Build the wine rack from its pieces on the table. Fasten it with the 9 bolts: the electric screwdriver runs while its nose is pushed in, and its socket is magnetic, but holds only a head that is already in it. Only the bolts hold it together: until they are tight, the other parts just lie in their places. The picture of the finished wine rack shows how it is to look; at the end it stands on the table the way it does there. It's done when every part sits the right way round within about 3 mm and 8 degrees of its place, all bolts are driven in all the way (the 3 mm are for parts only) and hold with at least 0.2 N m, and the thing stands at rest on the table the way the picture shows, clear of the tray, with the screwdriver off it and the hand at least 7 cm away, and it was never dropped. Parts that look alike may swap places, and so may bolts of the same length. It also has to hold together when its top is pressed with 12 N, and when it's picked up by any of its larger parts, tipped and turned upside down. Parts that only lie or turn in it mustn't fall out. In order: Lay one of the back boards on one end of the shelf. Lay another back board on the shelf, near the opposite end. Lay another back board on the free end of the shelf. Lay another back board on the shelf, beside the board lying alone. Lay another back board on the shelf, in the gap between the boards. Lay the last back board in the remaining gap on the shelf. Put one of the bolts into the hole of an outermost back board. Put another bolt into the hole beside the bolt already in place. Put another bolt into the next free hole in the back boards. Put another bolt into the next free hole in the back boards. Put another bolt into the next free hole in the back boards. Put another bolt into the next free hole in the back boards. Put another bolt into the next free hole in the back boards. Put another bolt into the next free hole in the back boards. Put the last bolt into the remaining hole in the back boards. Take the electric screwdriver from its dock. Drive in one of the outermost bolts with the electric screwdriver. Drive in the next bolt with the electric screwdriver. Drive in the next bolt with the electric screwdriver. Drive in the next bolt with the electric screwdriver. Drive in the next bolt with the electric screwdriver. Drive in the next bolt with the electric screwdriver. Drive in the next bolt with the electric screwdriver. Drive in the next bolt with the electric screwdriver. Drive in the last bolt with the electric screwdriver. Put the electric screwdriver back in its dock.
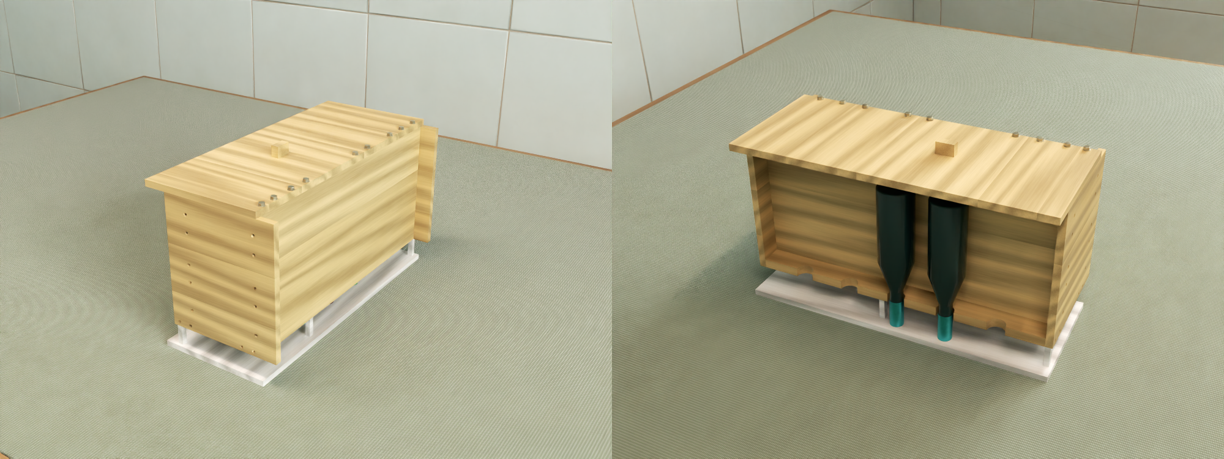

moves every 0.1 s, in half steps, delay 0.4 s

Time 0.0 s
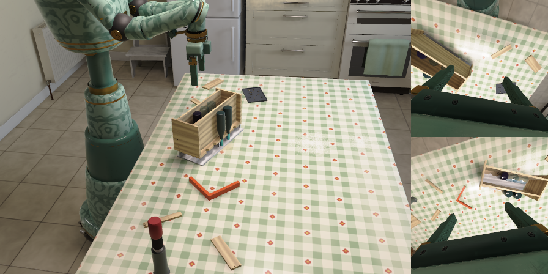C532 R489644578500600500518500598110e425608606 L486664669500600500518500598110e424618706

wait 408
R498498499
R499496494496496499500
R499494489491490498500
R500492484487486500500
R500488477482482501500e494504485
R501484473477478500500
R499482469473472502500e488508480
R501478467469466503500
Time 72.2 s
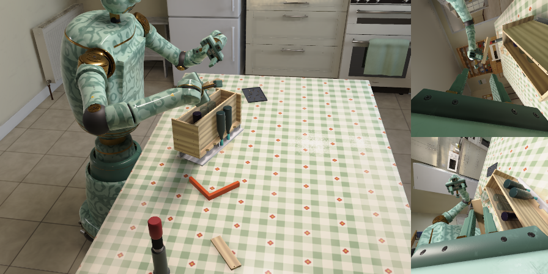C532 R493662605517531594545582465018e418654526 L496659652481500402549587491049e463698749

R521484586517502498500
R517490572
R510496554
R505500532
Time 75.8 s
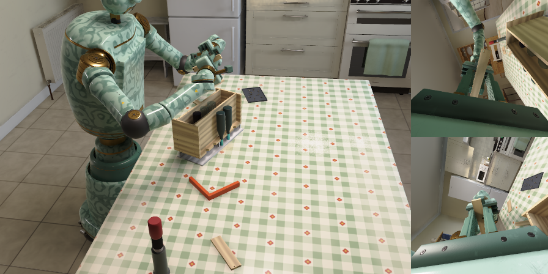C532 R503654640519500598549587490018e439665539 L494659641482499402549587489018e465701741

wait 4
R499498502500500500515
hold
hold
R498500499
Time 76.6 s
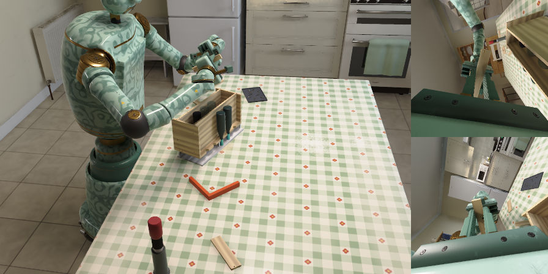C532 R503654640519500598549587490018e439665539 L494659641482499402549587490018e465701741

hold
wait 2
R498498496 L499500502
R496498489
R495498481 L499500504
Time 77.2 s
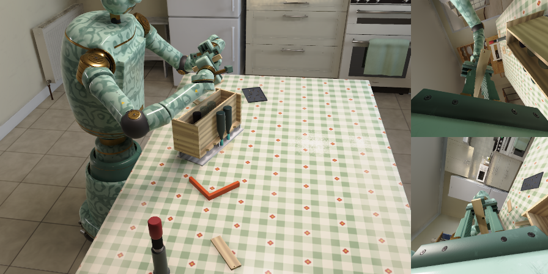C532 R503654640519500598549587490033e439665539 L494659641482499402549587489018e465701741

R494498472 L501498508
R491500460 L502498517
R488502454 L503500522e493500509
R485506458490500503500 L503500528
R481512457476500504500 L505502529503500500500
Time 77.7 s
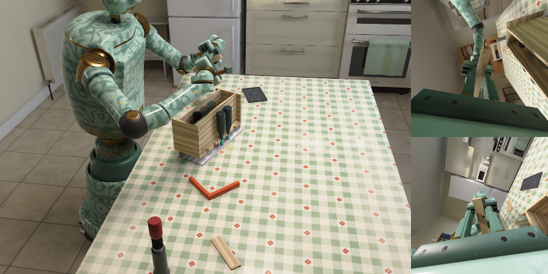C532 R502654637519500598549587490033e436665537 L494659642482499402549587490018e465701741

R471520443462500506500 L508506519511500499500
R462526426453500508500 L510510503522500497500
R460530412447500512500 L516518492538500494500
R457532407444498512500 L523526493549498493500
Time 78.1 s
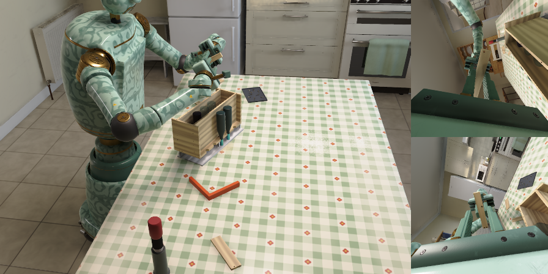C532 R499655628519506598548587486033e429661532 L495659647482499402549587490018e463700745

R457532407443498511500 L531530497560496492500
R455532405441498509500 L534532499567494492500
R454530404440500511500 L534532502570494492500e564398474
R455528403440500511500 L533532503569496491500
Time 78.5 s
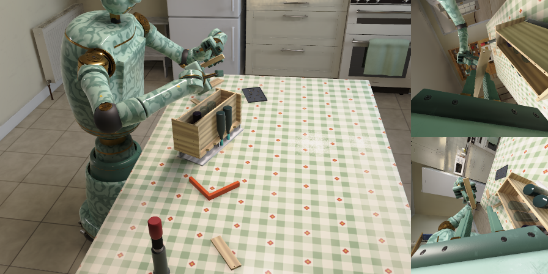C532 R491661611518540590542580456033e418648525 L498663647482520404552585508018e472689749

R455526403442498512500 L533530503570496489500
R453526401442498512500 L532528505570496489500
R455524400442500512500 L529526508569496491500
R457522404444500512500 L525524510569496491500
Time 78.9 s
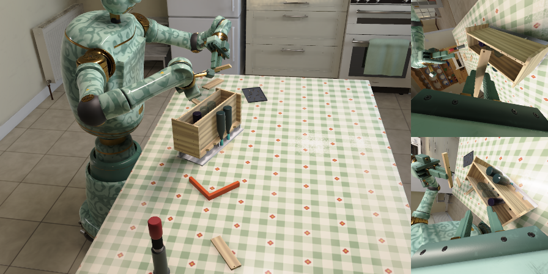C532 R481667591514574565536558427033e410641523 L505670647487564424556568548018e486668744

R461518418451498510500 L521518509566496491500
R468514431458498508500 L519520508557496492500
R476510447469498506500 L519538502534498496500
R485506465479500504500 L520554498512500497500e502532471
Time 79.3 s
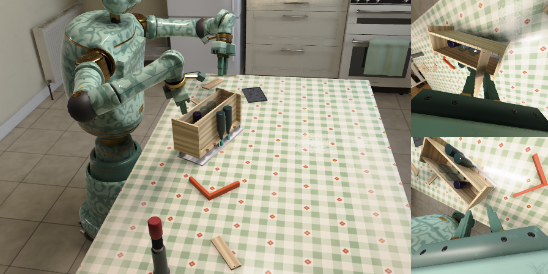C532 R471673570506595529532526409033e405639523 L512677648495594466557531576018e493647729

R492502484e497492500 L512552497
L504540498
L498518499
R499500502499500502500
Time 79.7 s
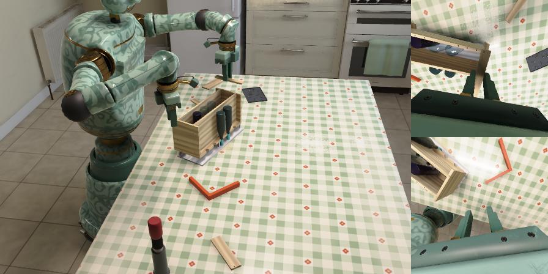C532 R465676556501600504532503405033e401638522 L517684649500600500556500583018e494642717

hold
hold
L497498500
hold
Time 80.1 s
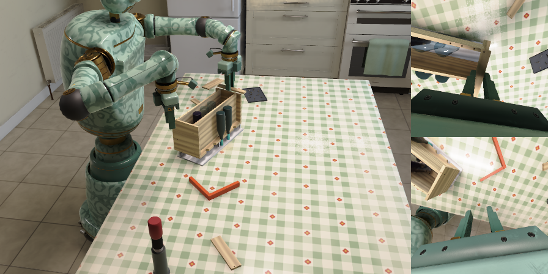C532 R464676555500600501532501405033e401637522 L518691649501600500557500582018e494646716

hold
hold
hold
hold
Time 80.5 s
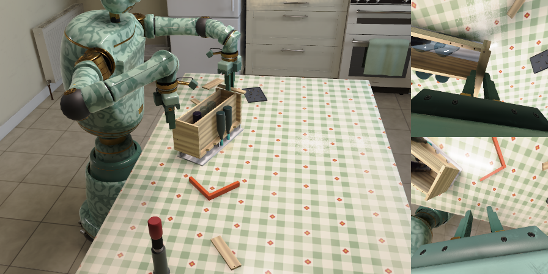C532 R464676555500600500532501405033e402637522 L518690649501600500557500582018e494646716

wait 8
L500502500
L501506498
L501510498
L500510497
L498508499
L500506500
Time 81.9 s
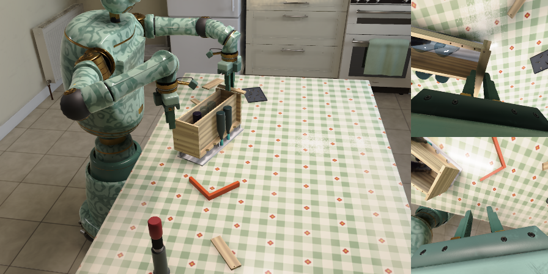C532 R465676555500600501532501405033e402637522 L518691649500600500557500582018e494646716

L500504500
hold
L499500502
hold
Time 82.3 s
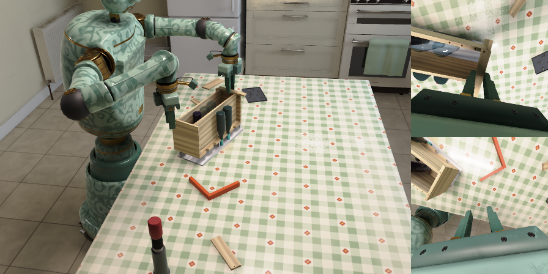C532 R465676555500600501532501405033e402637522 L519693648500600500557500582018e494648716

hold
hold
hold
L499502502
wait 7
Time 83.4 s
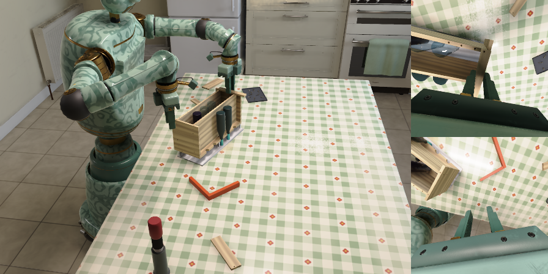C532 R464676555500600501532501405033e402637522 L519694648501600499556500583018e494648716

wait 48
L499502502502500501514
L499502502502500501504
hold
L498498499
hold
L500496500
L499494502
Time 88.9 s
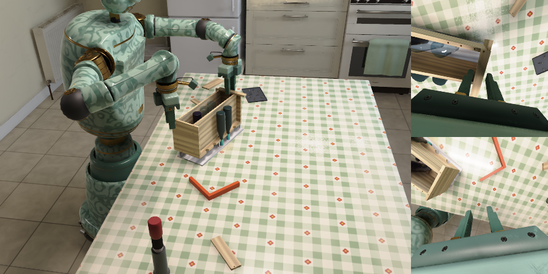C532 R465676555500600501532501405033e402637522 L519694648500600500556500583022e494648716

L499492502
L500490500
L500486500
L497482500
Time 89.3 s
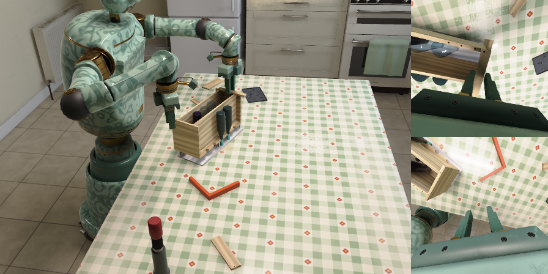C532 R465676555500600501532501405033e402637522 L519694648500600500556500583022e494648716

L499478502
L500474500
L500468500
L497464500
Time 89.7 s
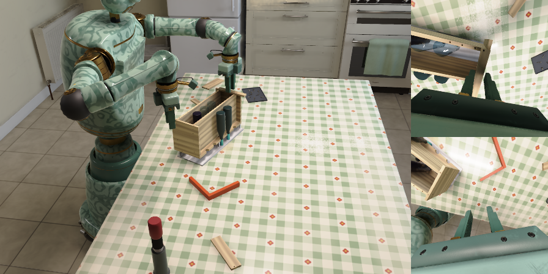C532 R465676555500600501532501405033e402637522 L519691648500600500556500583022e494646716

L497464500
L500472500
L500484500
hold
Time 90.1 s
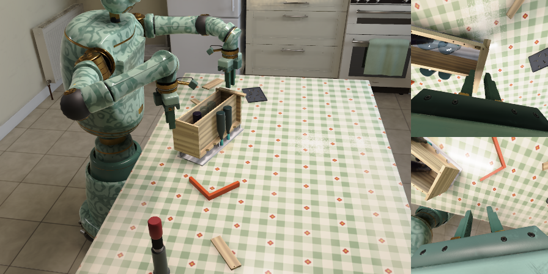C532 R465676555500600501532501405033e402637522 L519685648500600500556500583022e494641715

hold
hold
hold
B501495500
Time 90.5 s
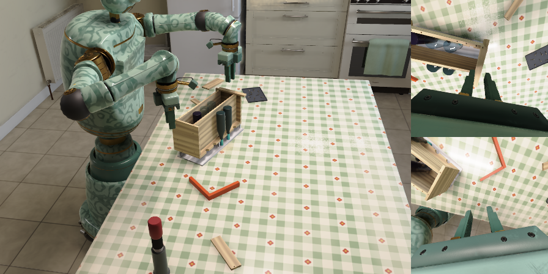C532 R465676555500600501532501405033e402637522 L519680648500600500556500583022e494638715

B503485499
B506472499
B509461498
B511452498
B512446498
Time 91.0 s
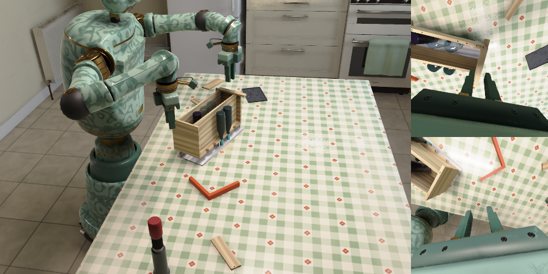C532 R464676553500600500532500405033e402637519 L519680646500600500557500582022e494638712

B513443498
B513442497
B513445497
B511451498
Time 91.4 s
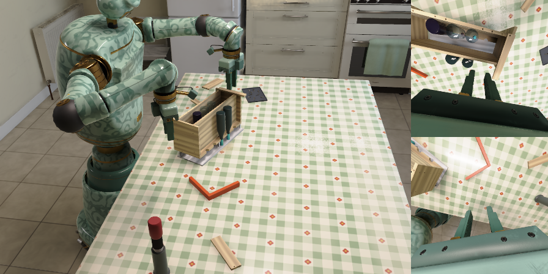C532 R465676531500600500531500405033e402637499 L519680624500600500557500582022e495638691

B509460498
B507470499
B504483499
hold
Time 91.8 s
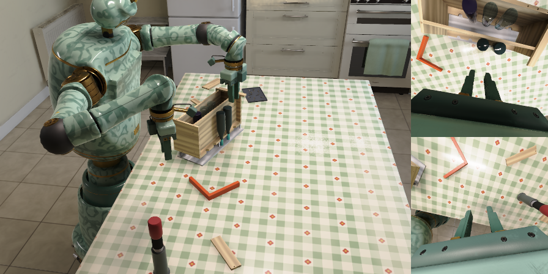C532 R465677506500600501531501405033e401637475 L520681598500600500558500582022e496638666

hold
hold
hold
hold
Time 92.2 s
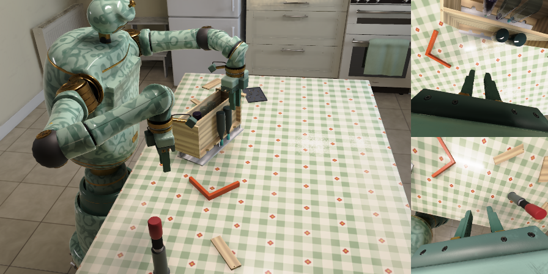C532 R465677497500600501530501405033e401637466 L520681589500600500558500582022e496638657

hold
hold
hold
hold
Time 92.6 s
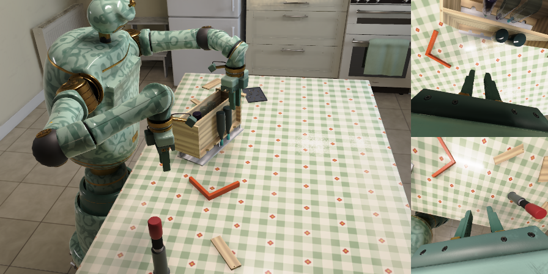C532 R465676497500600501530501405033e401637466 L520681590500600500558500582022e496638657

hold
hold
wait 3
L499498502500500500508
L498500516
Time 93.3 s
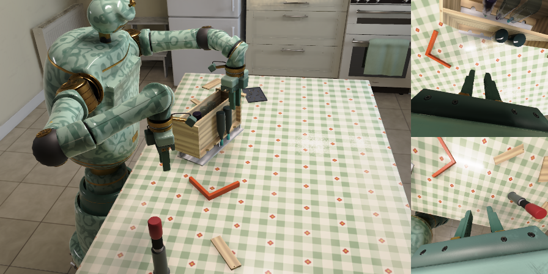C532 R465676498500600501530501405033e401637466 L520680590500600500558500582022e496638657

L494500539500502500517
L490502567500506500500
L489502588500506500514
L486502601500506500500
L485502606500508503500e480512599
L482502606500508503500
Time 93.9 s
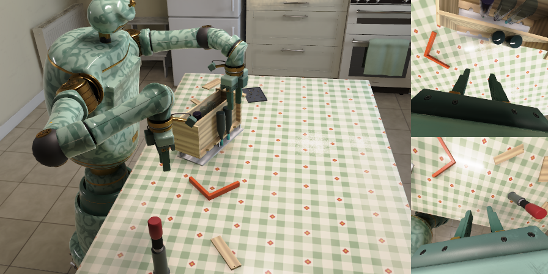C532 R465676498500600501530501405033e401637466 L520681596500600500559500581045e497638666

L479502606502508501500
L475502605502508501500
L472504603502506501500
L467504602502506501500
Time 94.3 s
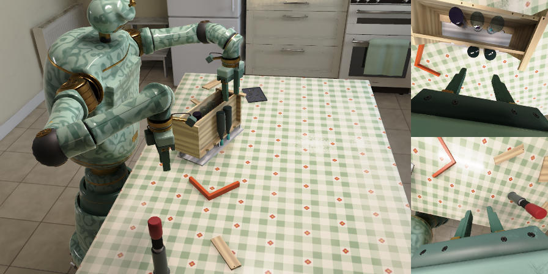C532 R465676498500600501530501405033e401637466 L517681617500600499563500577059e493641687

L464502602502508501500e438512584
L463502601502508501500
L461504600502508501500
L458504597500508503500
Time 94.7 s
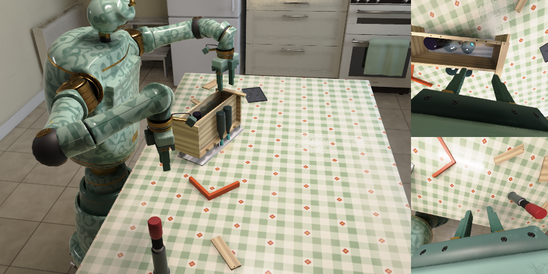C532 R465676498500600501530501405033e401637466 L512682640501600500567500574059e482642708

L457504596500506503500
L457510596500506500500
L456524593500508500500
L457542586502508501500
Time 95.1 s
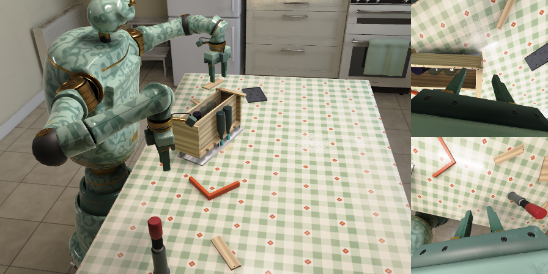C532 R465676498500600501530501405033e401637466 L505683661501600500572500570059e466644725

L460558576502508501500
L464570564502508501500
L468580556500508500500
L469584552500508500500
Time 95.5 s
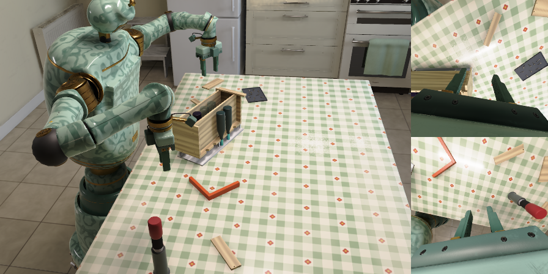C532 R465676498500600501530501405033e401637466 L496687682501600499575500566059e445643736

L466582552501506498500
L467578551501506498500e458496505
L471572546500506500500
L478558537500506500500
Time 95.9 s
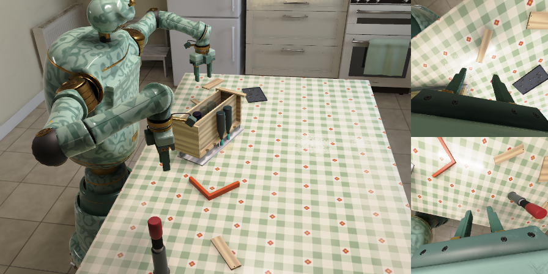C532 R465676498500600501530501405033e401637466 L488703695500600499579501561059e430640740

L483544527
L492526517
L497510507
L499500502
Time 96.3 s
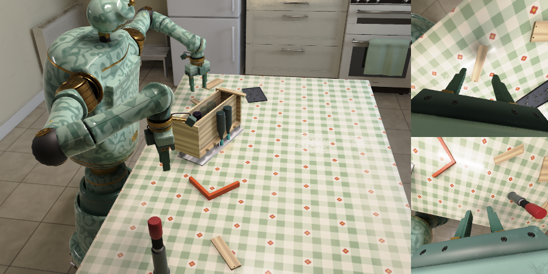C532 R465676498500600501530501405033e401637466 L482720706500600500582501557059e424639741

hold
hold
hold
hold
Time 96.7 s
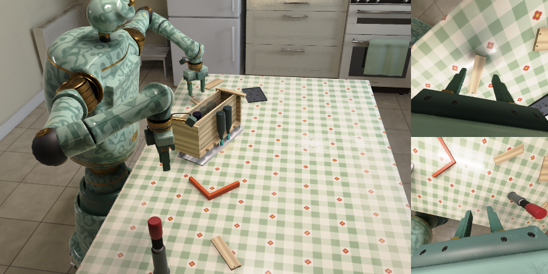C532 R465676498500600501530501405033e401637466 L481725709500600500583500556059e423639741

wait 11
L500500500500502500491
L497514500
L494532501500500500493
L494538501
L494538501
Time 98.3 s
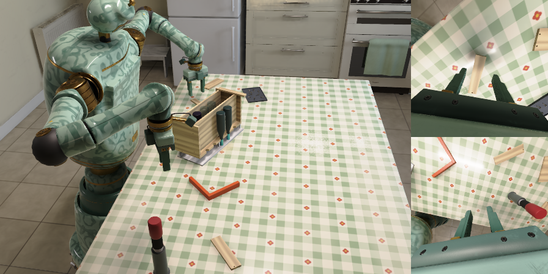C532 R465676498500600501530501405033e401637466 L481725709500600500583500556050e423639741

L496532499
L497526500
L498514499
L500504500
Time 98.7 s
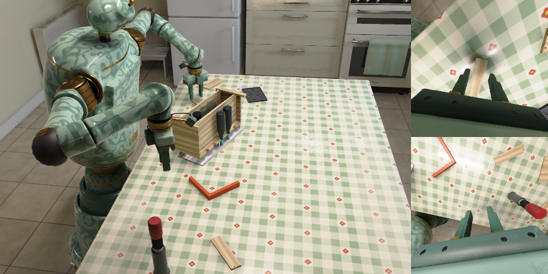C532 R465676498500600501530501405033e401637466 L480733709500600500583500556043e426640741

hold
L500500500500500500483
hold
hold
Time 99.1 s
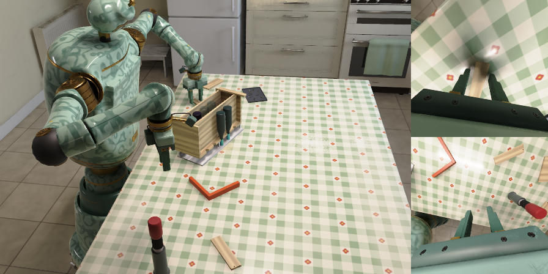C532 R465676498500600500530501405033e401637466 L479736709500600500583500556043e428641740

hold
hold
L497498500500500500497
hold
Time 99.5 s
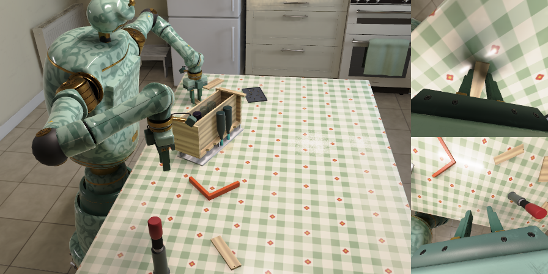C532 R465676498500600501530501405033e401637466 L480736709500600500583500556028e428641740

L500500500
hold
hold
hold
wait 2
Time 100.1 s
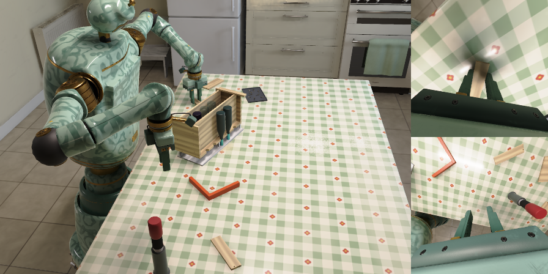C532 R465676498500600500530501405033e401637466 L479736709500600500583500556028e428641740

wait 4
R504496508506500499500 L500486500
R511492519515500497500 L499462502
R522486533528500494505 L500436497498498499500
R533478549543500491500 L504416488e469490501
R543470562554500490509 L512408476490498503500
R549462570564500487500 L518406461477498507500
R553458575568500485504 L523408452470496509500
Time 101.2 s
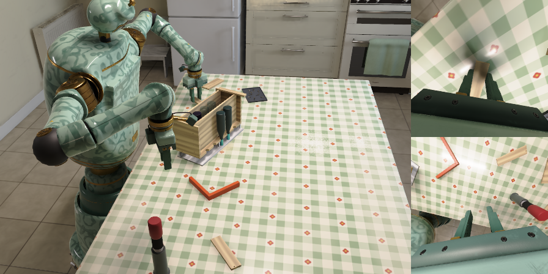C532 R467675501501600508530508405033e402637466 L479731709500600500583500556028e424639741

R554456576571500485500 L524410448468496508500
R553454575571500485504 L527412444469496506500
R551452574571500485500 L528410443469494506500
R549452573571500485508 L527412440468494508500
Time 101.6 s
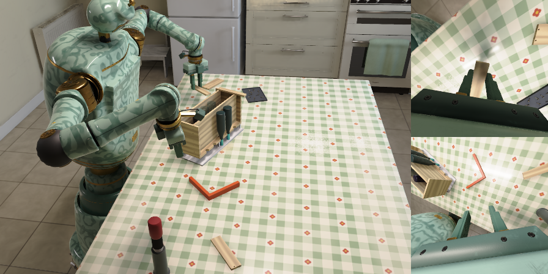C532 R476668514509587548533543416046e405639467 L482711702498599489582508557028e421638741

R548452569571500485500 L527416432468496508500
R544456561568502485500 L530426421467496509500
R537462553564502487500e532540511 L533438411467496509500
R532470553547500492500 L533452401467496509500
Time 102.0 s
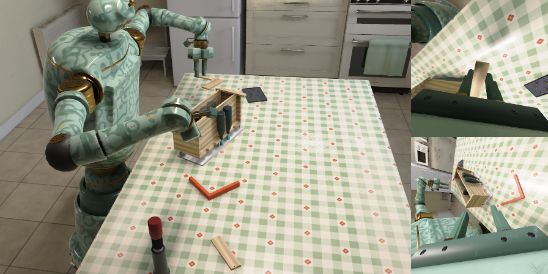C532 R488659530516552584540575447058e410644467 L488692691494594467578525557028e427638740

R530480562524500496500 L532466395467496509500
R523488562 L531474397468496508500
R511494550 L531476397468496508500
R505498532 L528476394470496509500e560512473
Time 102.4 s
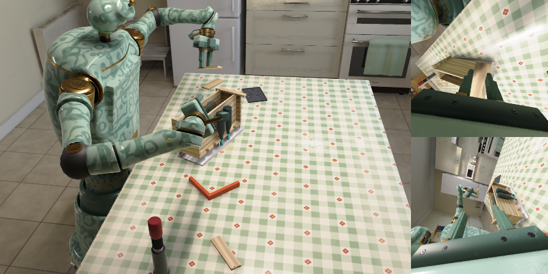C532 R497650543519506598548587485058e418652470 L494677673489583446575543551028e440642738

R502500514 L526478393470494509500
L521476394468494508500
L515478394470496509500
L512474392470496509500
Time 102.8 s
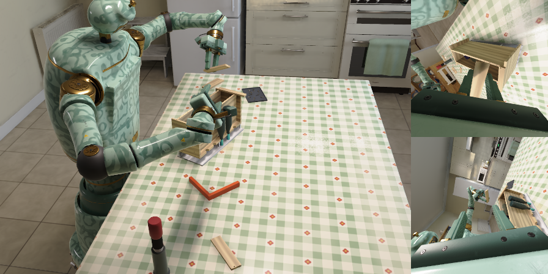C532 R501648554519500598549587491058e425654473 L501671651485568428570559541028e453646733

L505474391470496509500e552524460
L498472391470496509500
L494472393470498509500
L487474395470498509500
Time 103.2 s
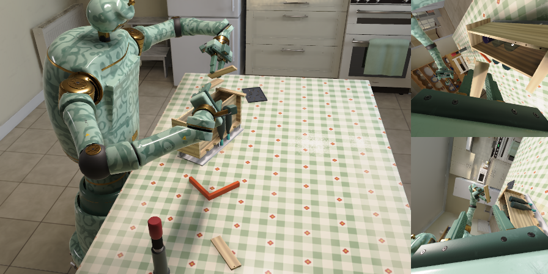C532 R501648555519500598549587491058e425653473 L504666628483550415564571529028e465651725

L480476397468498511500e537554445
L477474397467496509500
L476476399466496511500
L475478403471498510500
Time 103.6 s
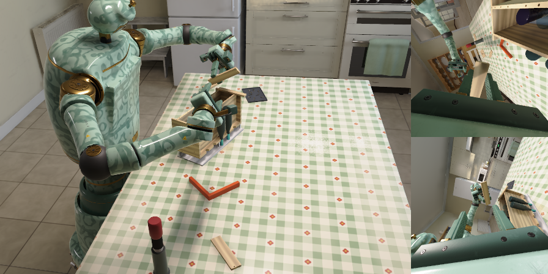C532 R501648555519500598549587490058e425654472 L504660605481529406558580513028e476657714

L477484410482498506500
L482492424
L485496442
L490500464
